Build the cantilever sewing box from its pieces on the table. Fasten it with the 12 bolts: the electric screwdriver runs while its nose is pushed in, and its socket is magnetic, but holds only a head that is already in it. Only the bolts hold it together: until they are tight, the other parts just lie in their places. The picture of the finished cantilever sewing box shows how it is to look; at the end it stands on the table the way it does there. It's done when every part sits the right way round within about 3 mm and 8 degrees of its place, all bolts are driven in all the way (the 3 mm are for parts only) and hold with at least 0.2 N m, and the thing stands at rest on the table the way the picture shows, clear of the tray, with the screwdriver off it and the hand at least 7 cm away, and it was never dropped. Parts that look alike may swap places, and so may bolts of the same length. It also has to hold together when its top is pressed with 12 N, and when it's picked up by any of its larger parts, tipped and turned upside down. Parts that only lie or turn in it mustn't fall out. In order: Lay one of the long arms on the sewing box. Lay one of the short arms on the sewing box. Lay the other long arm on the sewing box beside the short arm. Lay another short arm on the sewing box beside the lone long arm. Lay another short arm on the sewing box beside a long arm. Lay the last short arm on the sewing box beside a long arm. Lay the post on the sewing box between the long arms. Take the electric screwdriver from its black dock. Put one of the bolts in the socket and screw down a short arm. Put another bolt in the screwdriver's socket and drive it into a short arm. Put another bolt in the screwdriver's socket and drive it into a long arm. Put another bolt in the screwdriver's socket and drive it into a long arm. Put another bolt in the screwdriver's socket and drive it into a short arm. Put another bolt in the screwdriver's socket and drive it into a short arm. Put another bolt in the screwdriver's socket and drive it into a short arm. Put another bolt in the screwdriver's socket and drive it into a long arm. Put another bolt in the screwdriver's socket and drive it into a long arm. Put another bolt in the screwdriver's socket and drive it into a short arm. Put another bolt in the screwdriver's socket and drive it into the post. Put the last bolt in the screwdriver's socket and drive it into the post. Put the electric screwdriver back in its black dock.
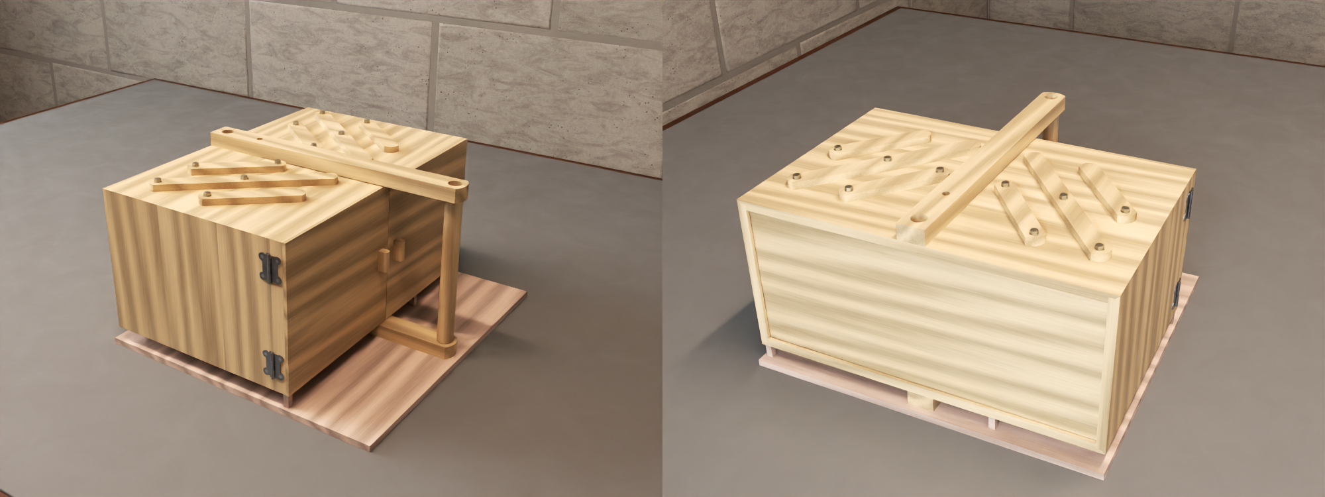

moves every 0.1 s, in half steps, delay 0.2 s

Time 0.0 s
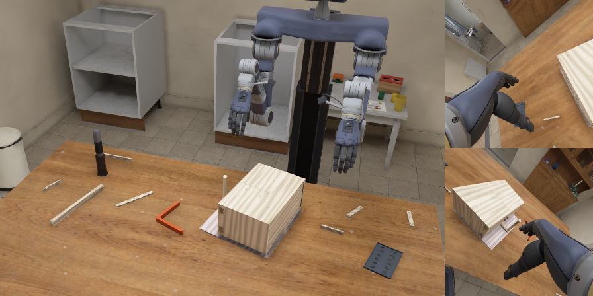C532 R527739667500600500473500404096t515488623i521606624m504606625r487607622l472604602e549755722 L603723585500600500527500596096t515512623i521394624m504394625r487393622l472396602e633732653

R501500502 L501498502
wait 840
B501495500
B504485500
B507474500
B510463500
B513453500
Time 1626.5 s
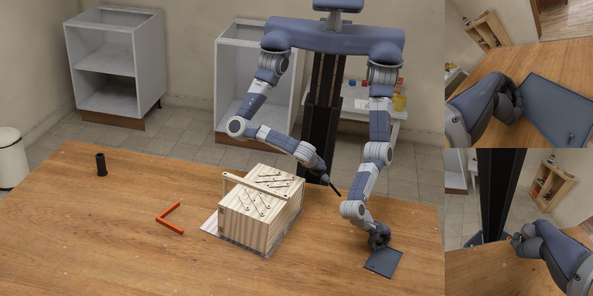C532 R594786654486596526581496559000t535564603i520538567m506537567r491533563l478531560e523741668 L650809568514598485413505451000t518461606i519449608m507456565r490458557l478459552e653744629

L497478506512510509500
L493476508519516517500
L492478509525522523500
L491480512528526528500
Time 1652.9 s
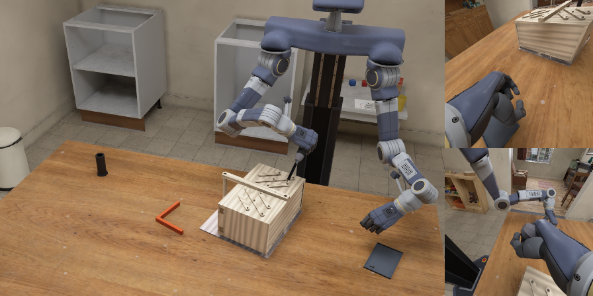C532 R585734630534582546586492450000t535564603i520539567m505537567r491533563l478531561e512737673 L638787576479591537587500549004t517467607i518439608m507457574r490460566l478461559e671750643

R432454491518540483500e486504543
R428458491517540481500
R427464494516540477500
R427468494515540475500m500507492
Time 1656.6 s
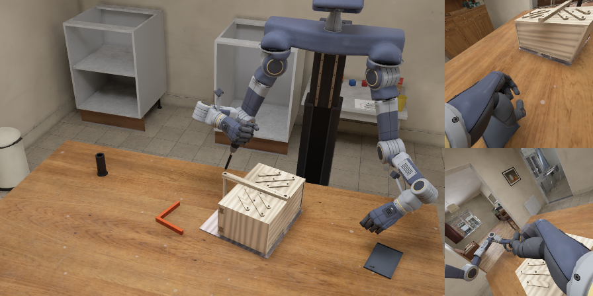C532 R538718621597524500503489401000t535564603i520539567m505537567r491533563l478531560e526750701 L638787576479591537587500549004t517467607i518439608m507457574r490460566l478461559e671750643

Rl500510486
hold
hold
hold
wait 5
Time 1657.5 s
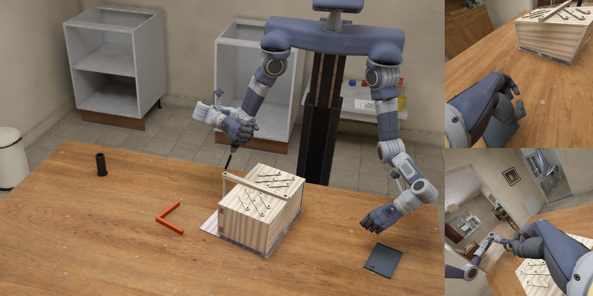C532 R538718621597524500503489401000t535564603i520539567m505537567r491533563l478531560e526750701 L638787576479591537587500549004t517467607i518439608m507457574r490460566l478461559e671750643

hold
Ri501506492
Rl499510486
hold
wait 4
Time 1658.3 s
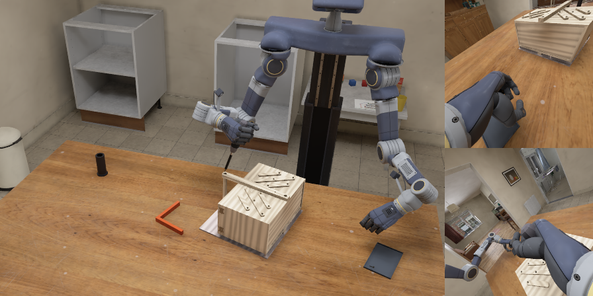C532 R538718621597524500503489401000t535564603i520538567m505537567r491533563l478531560e526750701 L638787576479591537587500549004t517467607i518439608m507457574r490460566l478461559e671750643

hold
hold
Ri500507493
hold
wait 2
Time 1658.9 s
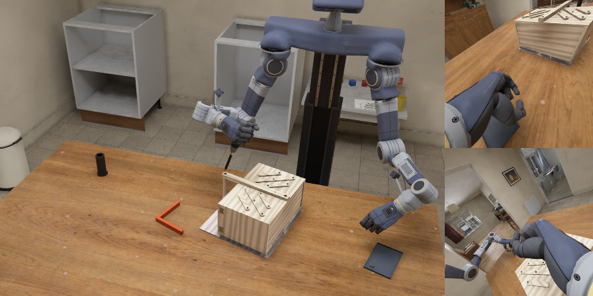C532 R538718621597524500503489401000t535564603i520539567m505537567r491533563l478531560e526750701 L638787576479591537587500549004t517467607i518439608m507457574r490460566l478461559e671750643

hold
Rm501507493r498510491
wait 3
Rm500507493
Rl500510486
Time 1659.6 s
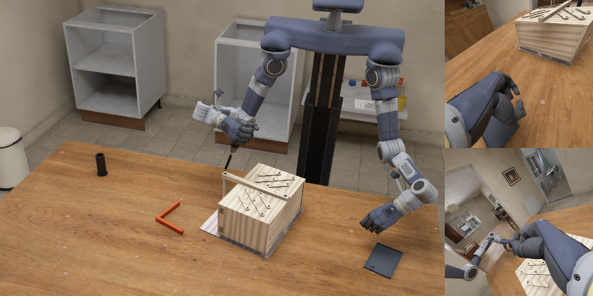C532 R538718621597524500503489401000t535564603i520539567m506537567r490533563l478531560e526750701 L638787576479591537587500549004t517467607i518439608m507457574r490460566l478461559e671750643

hold
Rm499507493r499510490
R502498503i501506492
R502502503
R502506503
R504508502
R504510502
R501510502
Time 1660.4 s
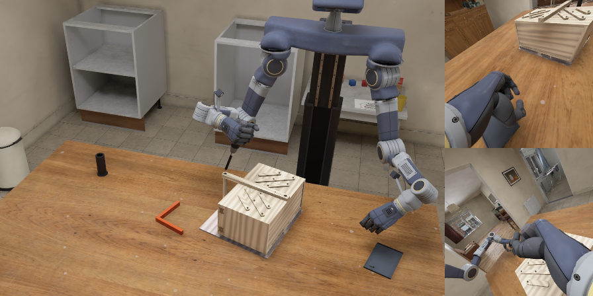C532 R538719621597524500503489401000t535564603i520539567m505537567r491533563l478531560e527750701 L638787576479591537587500549004t517467607i518439608m507457574r490460566l478461559e671750643

R501508502
R502506503
hold
R502502503l499510486
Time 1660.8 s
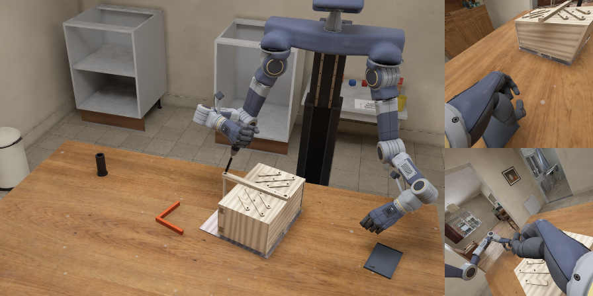C532 R539722621597524500503489401000t535564603i520539567m505537567r491533563l478531560e529751701 L638787576479591537587500549004t517467607i518439608m507457574r490460566l478461559e671750643

R501502502
R501502502m500507493
R502502503
R504500502
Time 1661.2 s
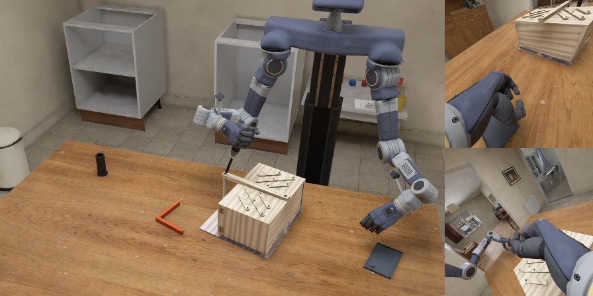C532 R539723622597524500503488401000t535564603i520539567m505537567r491533563l478531560e529751701 L638787576479591537587500549004t517467607i518439608m507457574r490460566l478461559e671749643

Ri501506493
R499496503499500498500
R492492502499500494500r499510491
R482490501500500488500
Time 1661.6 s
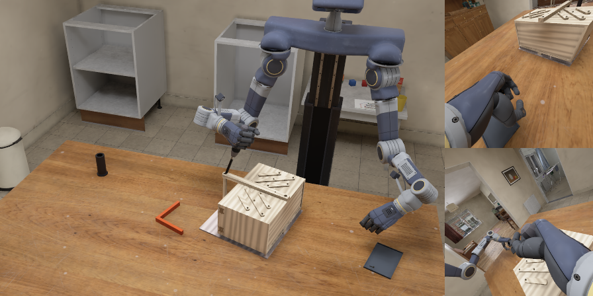C532 R539723621597524500503489401000t535564603i520539567m505537567r491533563l478531560e530751702 L638787576479591537587500549004t517467607i518439608m507457574r490460566l478461559e671750643

R473488502500500484500
R470486504499502482500
R470486504499502482500
R471486503499500482500
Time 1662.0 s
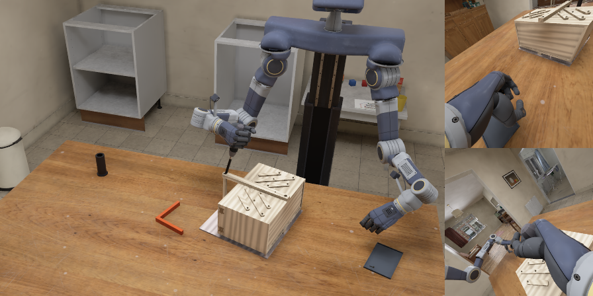C532 R535721621599516500502488401000t535564603i520539567m505537567r491533563l478531560e528751701 L638787576479591537587500549004t517467607i518439608m507457574r490460566l478461559e671749643

R471486503497500483500e485492502
R476486502498502485500
R480490502500502488500
R489494502
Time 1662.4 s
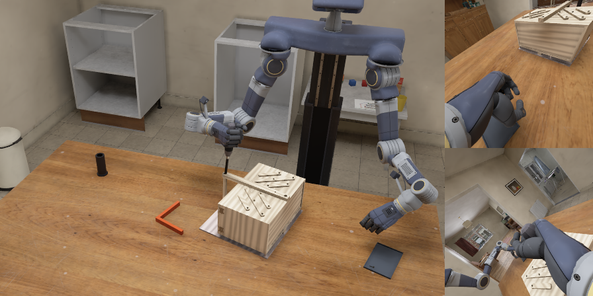C532 R528718622600501499499487401000t535564603i520539567m505537567r491533563l478531560e526750701 L638787576479591537587500549004t517467607i518439608m507457574r490460566l478461559e671749643

hold
Rr499510490
hold
hold
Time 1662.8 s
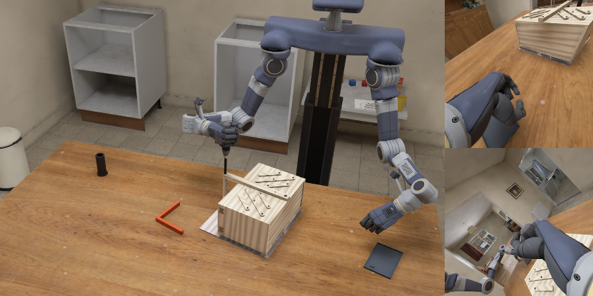C532 R525717622600496498498487401000t535564603i520539567m505537567r491533563l478531560e525749701 L638787576479591537587500549004t517467607i518439608m507457574r490460566l478461559e671749643

hold
hold
Ri500507493
Rl500510487
hold
Rm501507493
hold
hold
Ri501506493m500507493
hold
hold
hold
hold
Rm499507493
hold
hold
hold
hold
hold
hold
hold
Rl499510487
hold
Ri501506492
hold
Rm500507493
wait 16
Ri500507493
hold
hold
hold
Rr499510491
hold
hold
hold
hold
Rl500510486
hold
Ri501506492
hold
hold
R502498503
R502500503r498510490
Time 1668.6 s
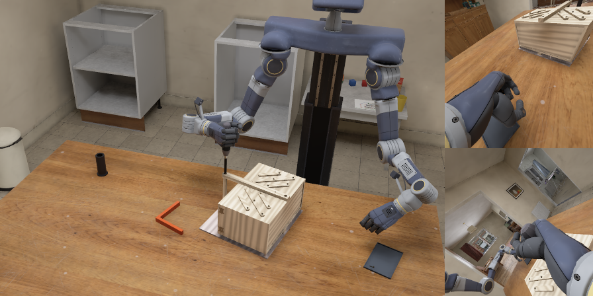C532 R525717622600496498498487401000t535564603i520539567m505537567r491533563l478531560e525749701 L638787576479591537587500549004t517467607i518439608m507457574r490460566l478461559e671749643

R502504503
hold
R501502502m501507492
Rr499510490l499510486
R501500502
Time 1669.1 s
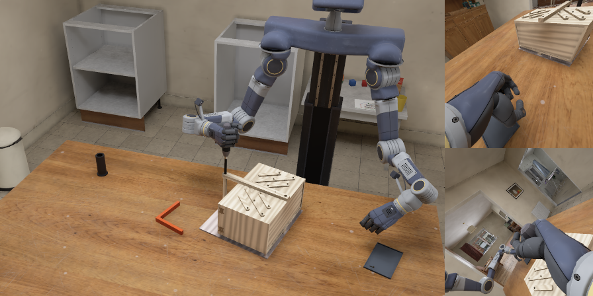C532 R525718622600496498498487401000t535564603i520539567m505537567r490533563l478531560e526750701 L638787576479591537587500549004t517467607i518439608m507457574r490460566l478461559e671749643

R500498500
Rm500507493
R502498503
R503498505m499507493
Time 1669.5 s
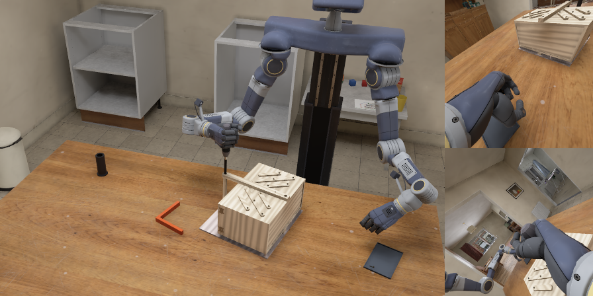C532 R525718621600496498498487401000t535564603i520539567m506537567r491533563l478531560e526750701 L638787576479591537587500549004t517467607i518439608m507457574r490460566l478461559e671749643

R503498505
R503498505
hold
R504498502500500500500
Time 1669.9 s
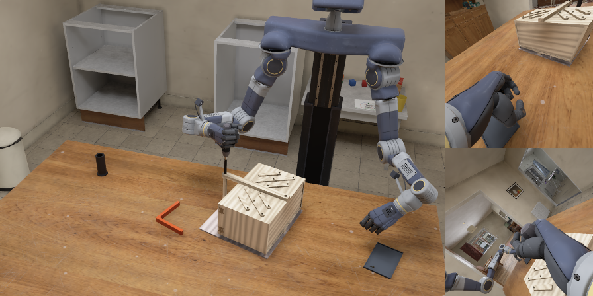C532 R525718622600496499498487401000t535564603i520539567m505537567r491533563l478531560e526750701 L638787576479591537587500549004t517467607i518439608m507457574r490460566l478461559e671749643

R503500501
R503502501
R503506501
R505508501
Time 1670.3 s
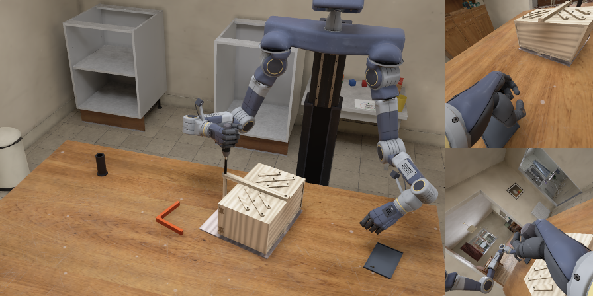C532 R526718622600496499498487401000t535564603i520539567m505537567r491533563l478531560e526750701 L638787576479591537587500549004t517467607i518439608m507457574r490460566l478461559e671749643

R504508502
R503508501
Ri501507493
hold
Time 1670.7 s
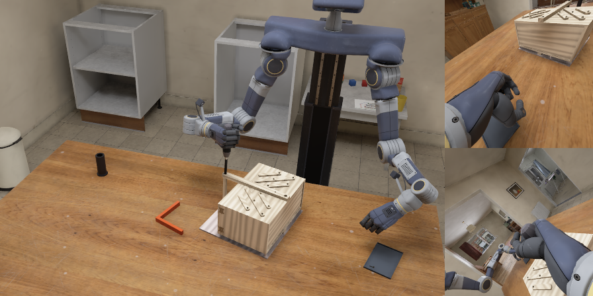C532 R526719622600497499498486401000t535564603i520539567m505537567r491533563l478531560e527750701 L638787576479591537587500549004t517467607i518439608m507457574r490460566l478461559e671749643

R501506502
hold
hold
R500506500
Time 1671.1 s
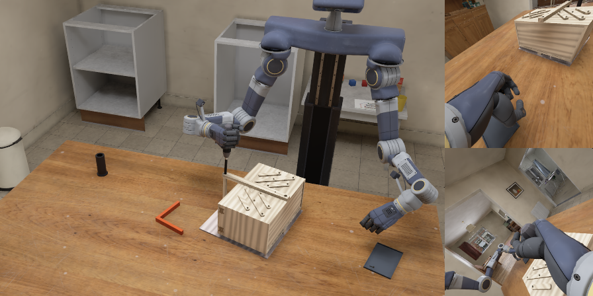C532 R526719622600498498498486401000t535564603i520539567m505537567r491533563l478531560e527750701 L638787576479591537587500549004t517467607i518439608m507457574r490460566l478461559e671749643

Rl500510487
R501506502r499510491
hold
R501508502
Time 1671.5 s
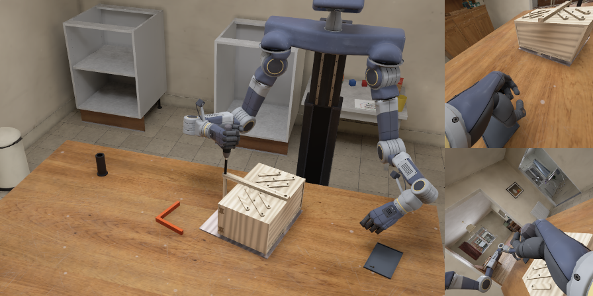C532 R526719622600498498498487401000t535564603i520539567m505537567r491533563l478531560e527750701 L638787576479591537587500549004t517467607i518439608m507457574r490460566l478461559e671749643

Rl499510487
hold
hold
hold
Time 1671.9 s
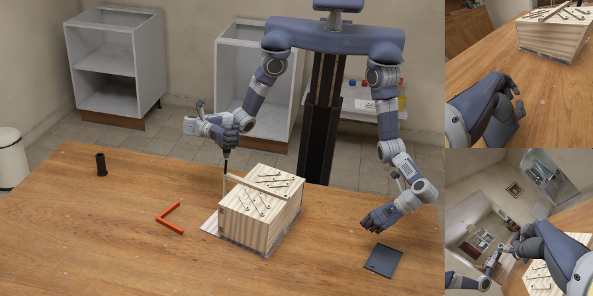C532 R526720622600498498498486401000t535564603i520539567m505537567r491533563l478531560e527750701 L638787576479591537587500549004t517467607i518439608m507457574r490460566l478461559e671749643

Rm500507493
R501508502r499510490
hold
hold
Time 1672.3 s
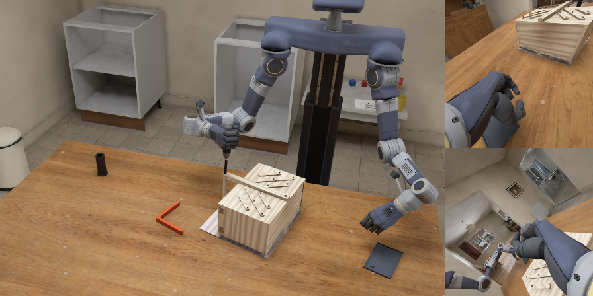C532 R526720622600498498498486401000t535564603i520539567m506537567r491533563l478531560e527750701 L638787576479591537587500549004t517467607i518439608m507457574r490460566l478461559e671749643

Ri500506492
R500506500
R500508500
hold
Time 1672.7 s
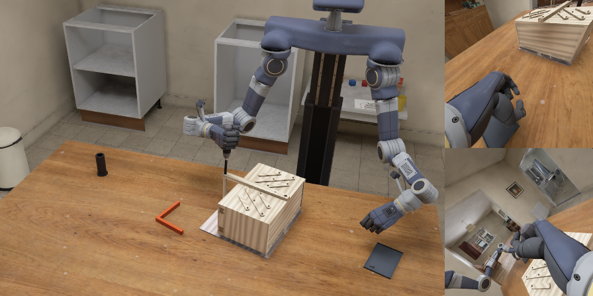C532 R526720622600498499498486401000t535564603i520539567m506537567r491533563l478531560e527750701 L638787576479591537587500549004t517467607i518439608m507457574r490460566l478461559e671749643

hold
hold
hold
hold
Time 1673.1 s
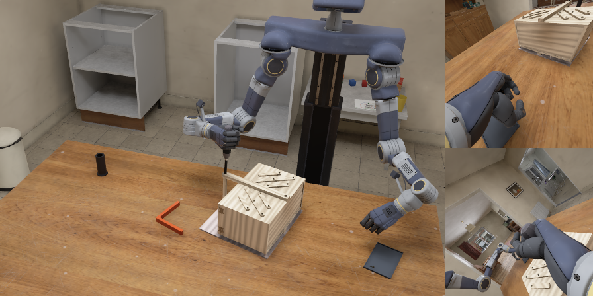C532 R526720622600498498498486401000t535564603i520539567m506537567r491533563l478531560e527750701 L638787576479591537587500549004t517467607i518439608m507457574r490460566l478461559e671749643

hold
R501506502
hold
hold
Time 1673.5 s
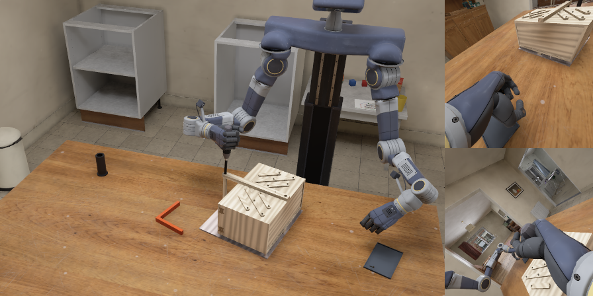C532 R526720622600498498498487401000t535564603i520539567m506537567r491533563l478531560e527750701 L638787576479591537587500549004t517467607i518439608m507457574r490460566l478461559e671749643

hold
Rr498510490
hold
Ri501506493
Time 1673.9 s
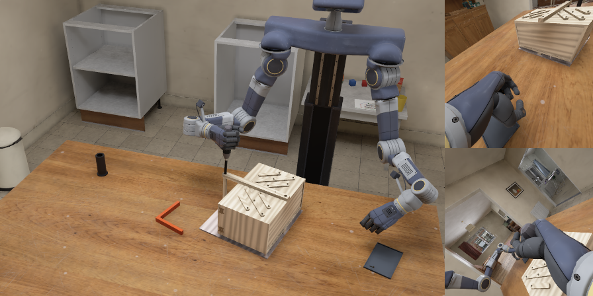C532 R526721622600498498498486401000t535564603i520539567m506537567r491533563l478531560e527750701 L638787576479591537587500549004t517467607i518439608m507457574r490460566l478461559e671749643

hold
hold
hold
hold
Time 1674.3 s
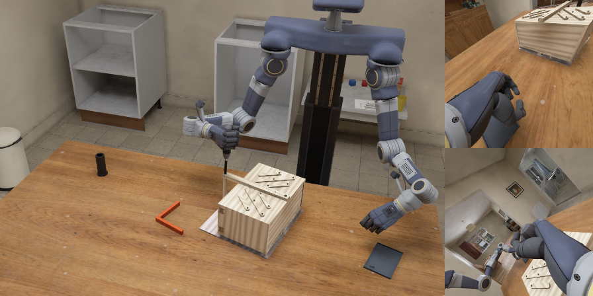C532 R526721622600498499499487401000t535564603i520539567m506537567r490533563l478531560e527750701 L638787576479591537587500549004t517467607i518439608m507457574r490460566l478461559e671749643

hold
hold
Rr499510491
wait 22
Rm499507493
Ri500506493
hold
hold
hold
hold
hold
hold
Rm500507493
hold
Rr499510490
hold
Ri501506492
hold
hold
hold
hold
hold
Rm500507493
hold
hold
hold
hold
hold
hold
hold
hold
hold
Rr498510490
hold
Ri500506493
hold
hold
hold
hold
hold
Rr499510490
hold
hold
hold
hold
R501504502
R500500500
R498498501
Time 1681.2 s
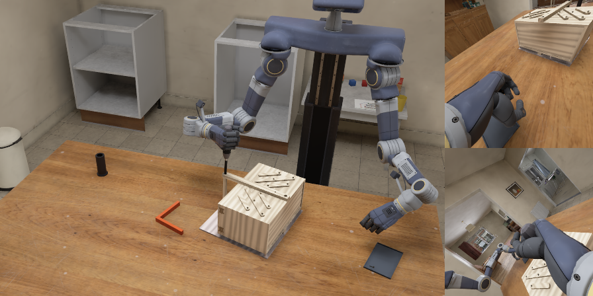C532 R526721622600498498498486401000t535564603i520539567m506537567r491533563l478531560e527750701 L638787576479591537587500549004t517467607i518439608m507457574r490460566l478461559e671749643

R497494502l499510486
R497490502
R498486501
R499480503
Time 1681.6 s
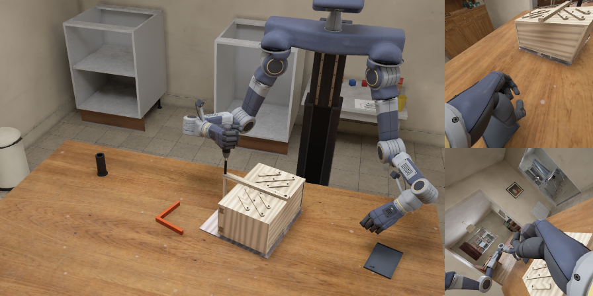C532 R526719622600496499498487401000t535564603i520539567m505537567r491533563l478531560e527750701 L638787576479591537587500549004t517467607i518439608m507457574r490460566l478461559e671749643

R504476502i501506492m500507492
R508472502499498503500
R520470498497494506500
R534470494497490511500
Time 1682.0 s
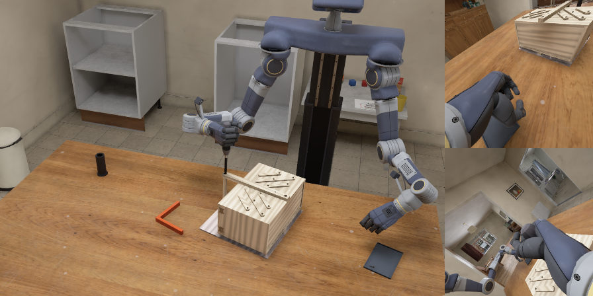C532 R526714622600496499499487401000t535564603i520539567m506537567r491533563l478531560e525749700 L638787576479591537587500549004t517467607i518439608m507457574r490460566l478461559e671749643

R553476492494484517500e476490491
R571486491491480524500
R581494492490476527500m500507493l500510486
R588502495488472530500
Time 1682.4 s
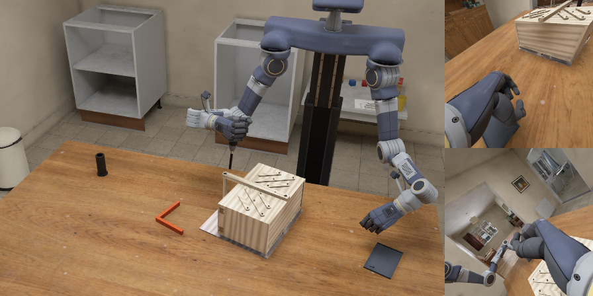C532 R537710620599508511512483402000t535564603i520539567m506537567r491533563l478531560e521748698 L638787576479591537587500549004t517467607i518439608m507457574r490460566l478461559e671749643

R591512501485468530500
R592520507483466531500r499510491e482486469
R588526512482464529500i501506493
R580528518481464527500
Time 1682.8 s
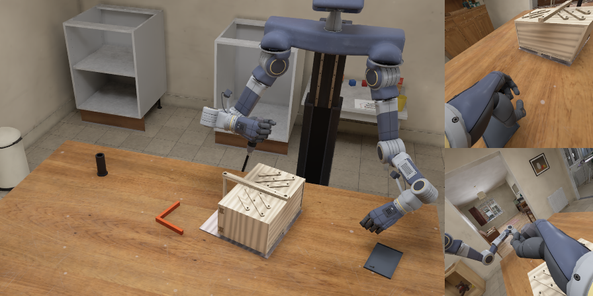C532 R557714621589531532540479411000t535564603i520539567m506537567r491533563l478531560e517745691 L638787576479591537587500549004t517467607i518439608m507457574r490460566l478461559e671749643

R574534524478464526500
R567540528477464525500
R560544532478464522500e498492476
R556544532477462520500
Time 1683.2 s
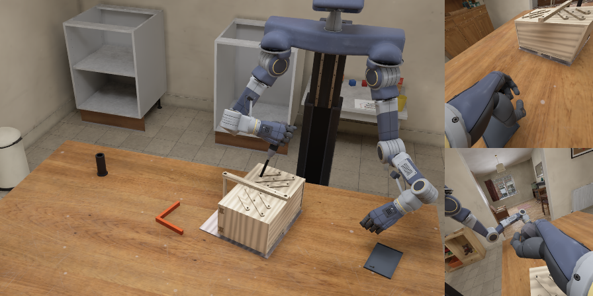C532 R571722625572551547564477427000t535564603i520539567m506537567r491533563l478531560e516743686 L638787576479591537587500549004t517467607i518439608m507457574r490460566l478461559e671749643

R550548534476462519500
R544554537477462516500l499510487
R541558539477460516500m499507493
R537560536476458514500
